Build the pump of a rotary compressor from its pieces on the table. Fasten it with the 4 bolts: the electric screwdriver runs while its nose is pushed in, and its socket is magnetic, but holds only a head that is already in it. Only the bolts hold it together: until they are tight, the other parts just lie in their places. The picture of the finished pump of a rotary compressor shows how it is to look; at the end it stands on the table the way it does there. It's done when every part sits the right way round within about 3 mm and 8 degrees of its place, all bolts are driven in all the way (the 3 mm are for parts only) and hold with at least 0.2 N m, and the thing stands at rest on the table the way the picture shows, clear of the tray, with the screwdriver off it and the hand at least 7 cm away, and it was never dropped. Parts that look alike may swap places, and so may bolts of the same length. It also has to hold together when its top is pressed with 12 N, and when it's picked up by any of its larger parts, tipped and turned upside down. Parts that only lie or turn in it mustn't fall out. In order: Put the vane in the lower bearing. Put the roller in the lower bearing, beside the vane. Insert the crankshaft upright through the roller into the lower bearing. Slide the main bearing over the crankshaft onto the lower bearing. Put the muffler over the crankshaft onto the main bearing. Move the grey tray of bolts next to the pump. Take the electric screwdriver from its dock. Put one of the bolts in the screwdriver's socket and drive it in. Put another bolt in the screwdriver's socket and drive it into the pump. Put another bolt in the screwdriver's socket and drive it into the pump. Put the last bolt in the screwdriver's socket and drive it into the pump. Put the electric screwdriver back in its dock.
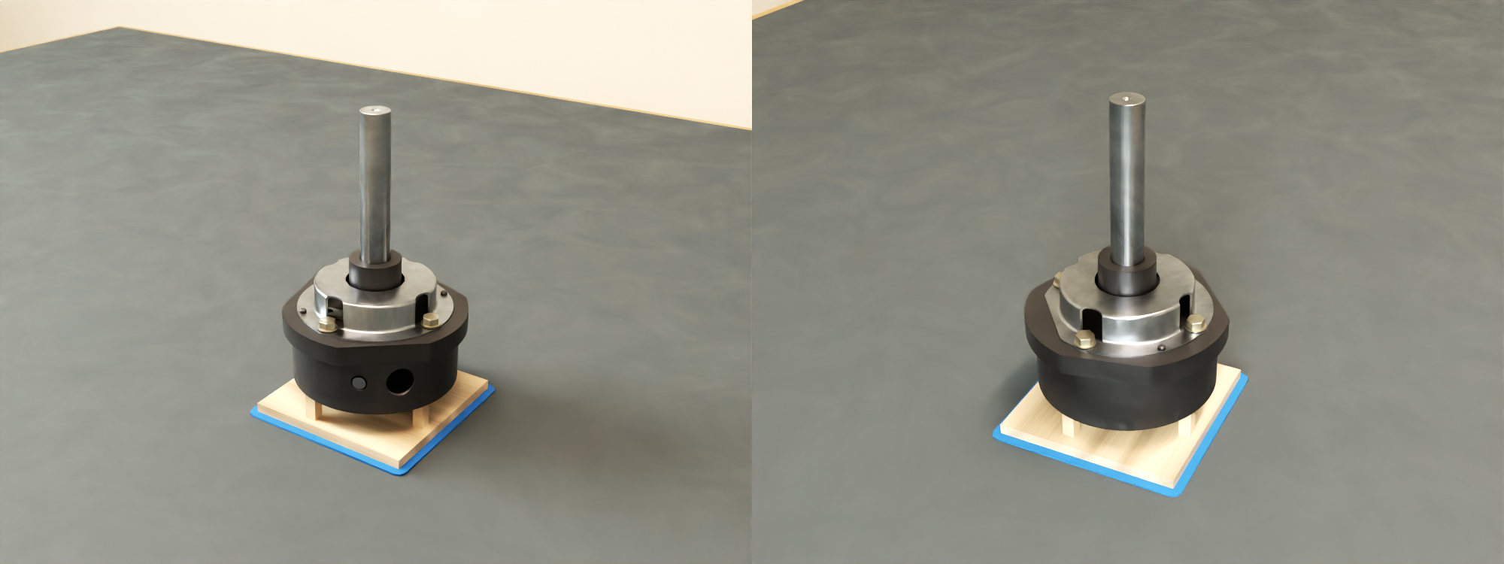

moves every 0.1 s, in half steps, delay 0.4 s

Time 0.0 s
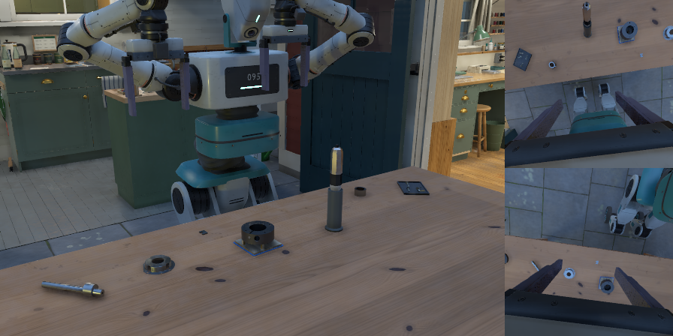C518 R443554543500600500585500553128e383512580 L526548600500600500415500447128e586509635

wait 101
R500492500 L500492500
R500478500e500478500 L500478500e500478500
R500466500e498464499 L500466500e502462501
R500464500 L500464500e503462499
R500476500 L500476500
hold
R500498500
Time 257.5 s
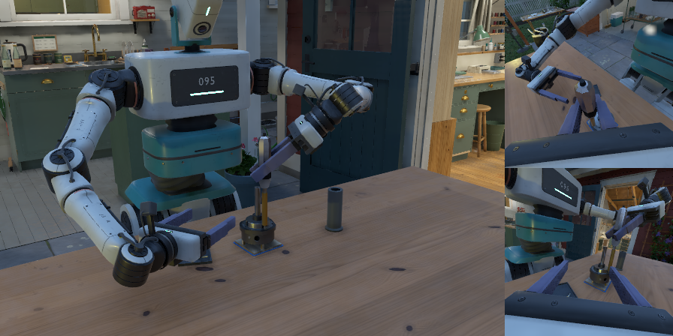C518 R477605495544505590590499456100e403575488 L501586509423564497496500600030e574552583

L500510500
L500510500
L499508502
L500510500503500499500
L500510500
L501510503
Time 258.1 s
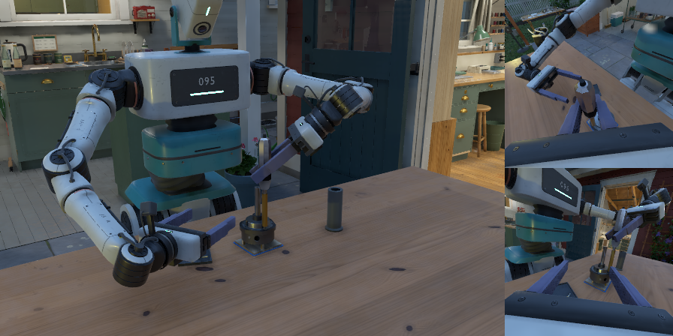C518 R477605495544505590590499456100e403575488 L501587509423564497496500600030e574552583

L501512503
hold
hold
L499512502
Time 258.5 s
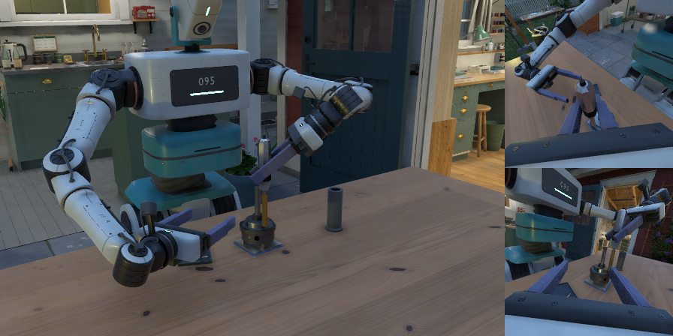C518 R477605495544505590590499456100e403575488 L501587509423564497496500600030e574552582

hold
L501512503
L501512503
hold
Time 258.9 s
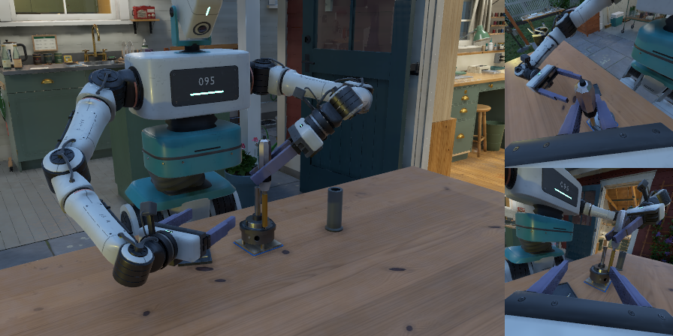C518 R477605495544505590590499456100e403575488 L501587509423564497496500600030e574553583

L499514502
hold
L501514503
hold
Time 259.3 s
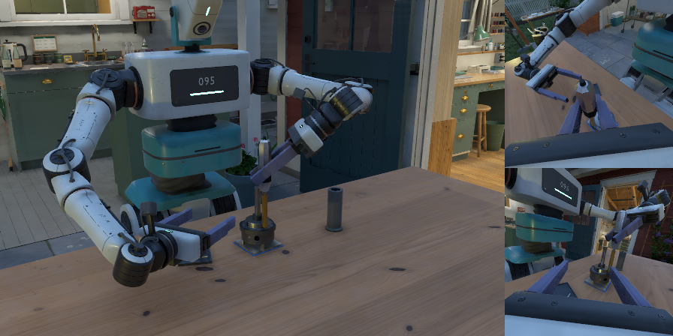C518 R477605495544505590590499456100e403575488 L501588509423564497496500600030e574553583

L502514501
hold
L499514502
L499516502
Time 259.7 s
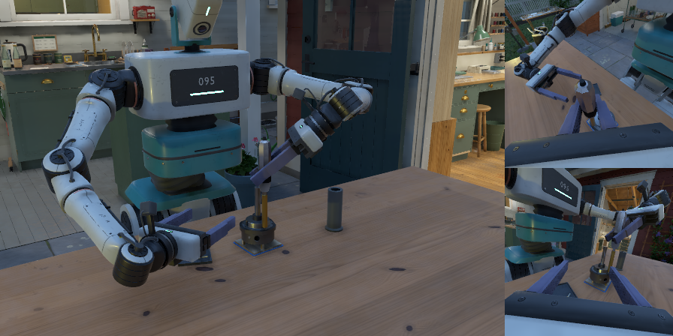C518 R477605495544505590590499456100e403575488 L501588509423564497496500600030e574553583

hold
hold
hold
hold
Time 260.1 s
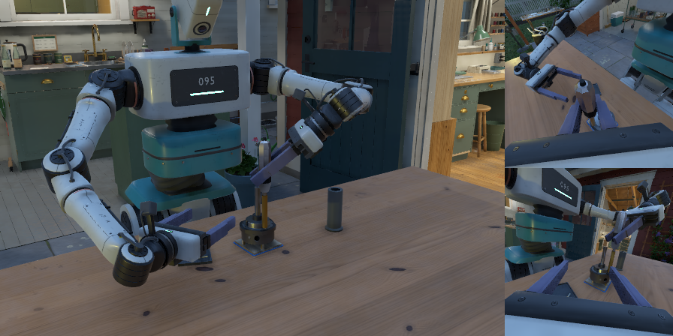C518 R477605495544505590590499456100e403575488 L501588509423564497496500600030e574553583

hold
L501514503
hold
L501514503
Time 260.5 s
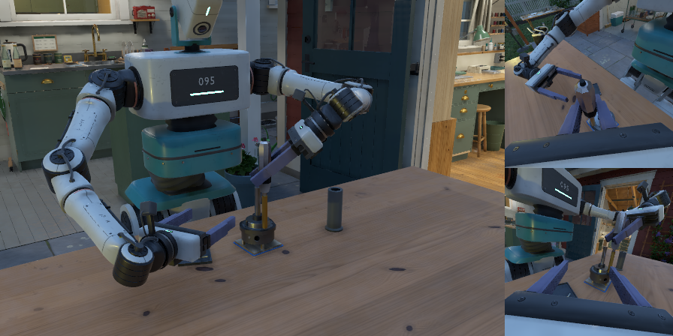C518 R477605495544505590590499456100e403575488 L501589509423564497496500600030e574553583

hold
L499516502
hold
hold
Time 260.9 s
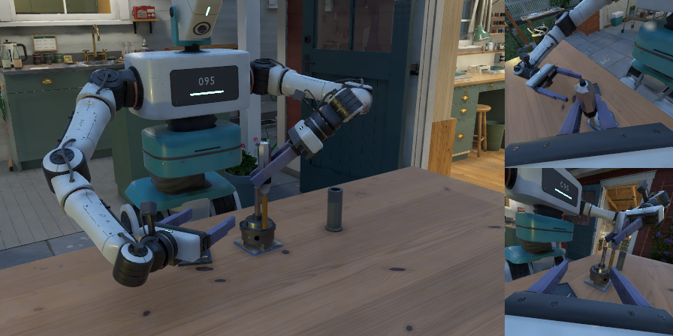C518 R477605495544505590590499456100e403575488 L501589509423564497496500600030e574553583

hold
hold
hold
L501514503
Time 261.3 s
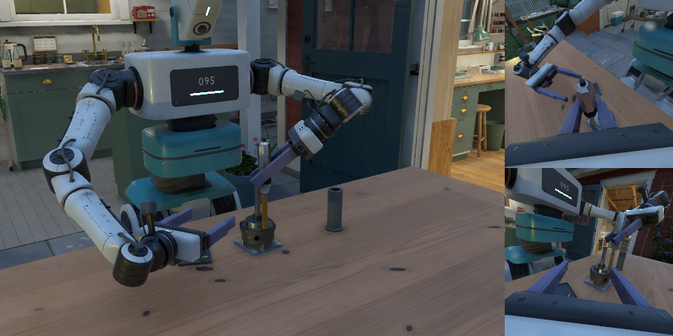C518 R477605495544505590590499456100e403575488 L501589509423564497496500600030e574553583

hold
hold
hold
hold
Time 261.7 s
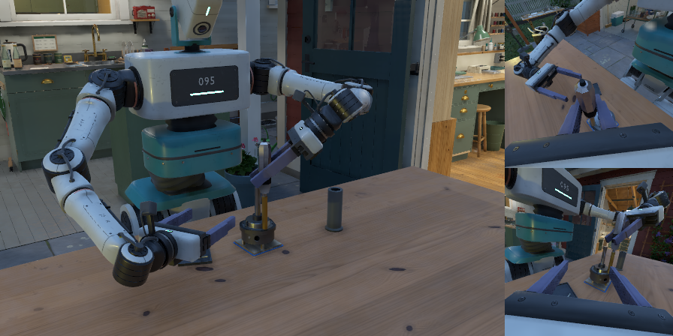C518 R477605495544505590590499456100e403575488 L501589509423564497496500600030e574553583

hold
hold
hold
hold
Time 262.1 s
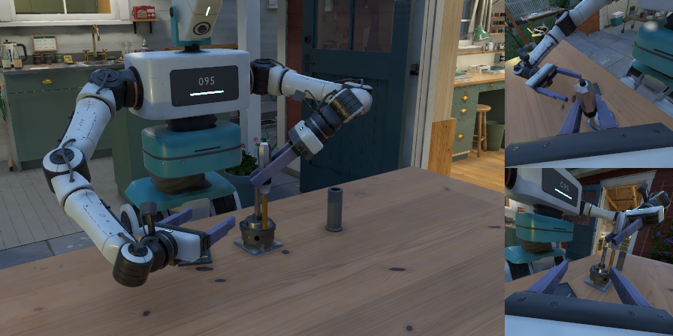C518 R477605495544505590590499456100e403575488 L501589509423563497496500600030e574554583

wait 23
L501516503
hold
hold
hold
hold
hold
hold
hold
hold
hold
hold
hold
hold
hold
hold
hold
hold
hold
R500500500500500500494
R500504500496500500500 L499512502
R497510501488498502494 L499510502
R496514505478498501494 L501502503
R493518506469498502500 L501494503
R490522504458496502494 L500488500
R487526505447494501500 L500480500
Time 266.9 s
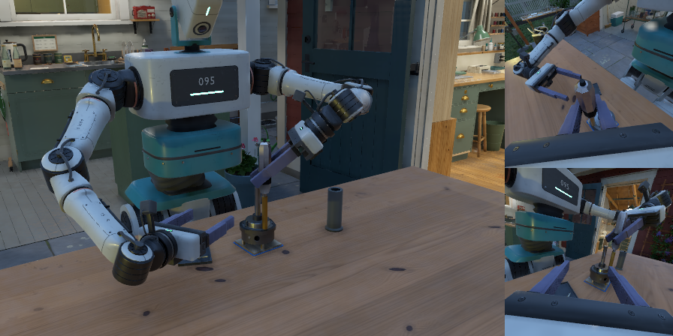C518 R477605495544508590590498456094e402574488 L501589509423564497496500600030e574554583

R482528506442490504494 L500466500
R480528502442488504500e456452496 L499464497
R480530500441486505494 L498468490
R478528500443484506500 L495466481
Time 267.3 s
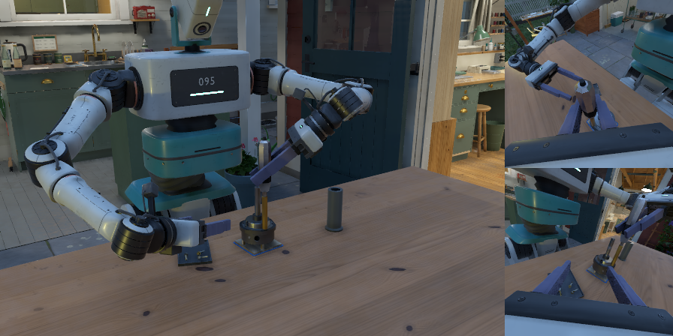C518 R475610496541532585591488461088e395570487 L501588509423564498496499600030e574553583

R478526501444482509494 L491468475
R480526502445480511500 L488474471498500499500
R480524502447478512494 L489480474
R478524500448478515500 L492484479
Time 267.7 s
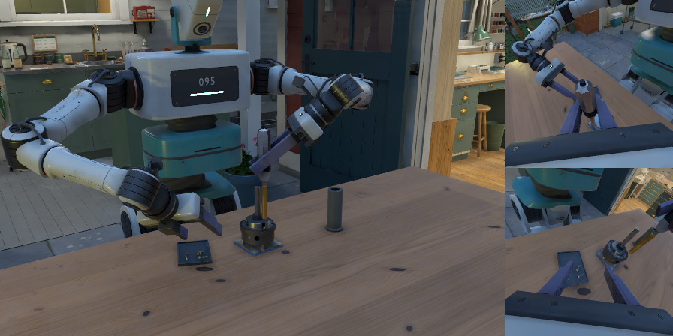C518 R470617497530572563595476481076e383558487 L500579507423564498496499600030e573548580

R479524498450478516494 L494488489
R482522497454478517500
R484518496463482515494
R488516497473486512500 L500500500
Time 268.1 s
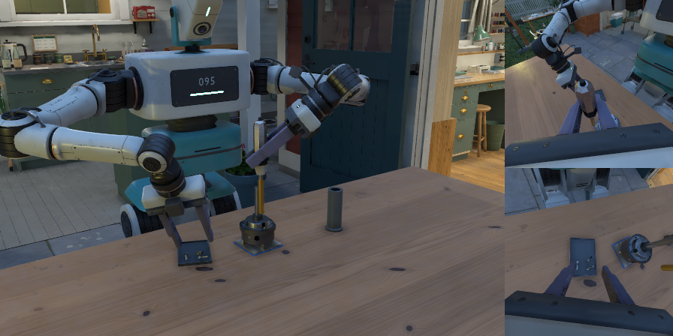C518 R466622498517592536598481502064e381554486 L498575502423564498497499600030e570546575

R492514499483492508494
R498510499492496503500
R500506500497498501494
hold
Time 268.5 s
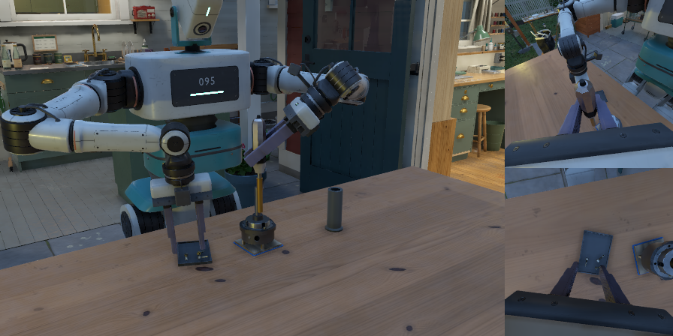C518 R462627497502600504597497522052e387552484 L498574501423564498496499600030e569545574

R499500502500500500496
hold
R500500500
hold
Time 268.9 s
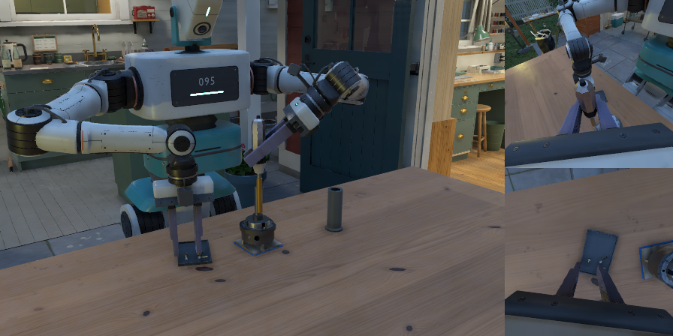C518 R462628497500600500597500524040e389552484 L498574501423564498496499600030e568545574

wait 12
R500500500500502500494
R498500499500506500500
R497500501500508500494
R499502502500508500494
R499504502500508500500
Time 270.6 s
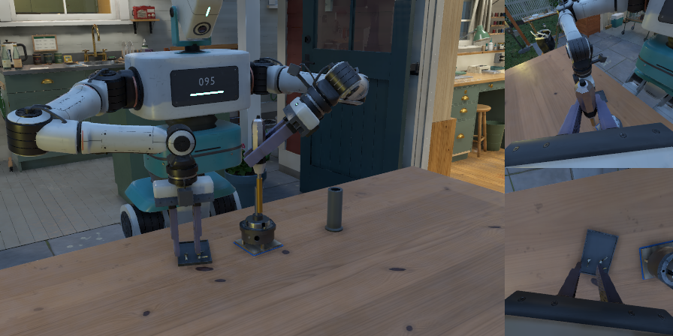C518 R462628497500600501597500524036e389552484 L498574501423564498496499600030e568545574

R499506502500504500494
R500510500
R500512500500500500494
R500510500
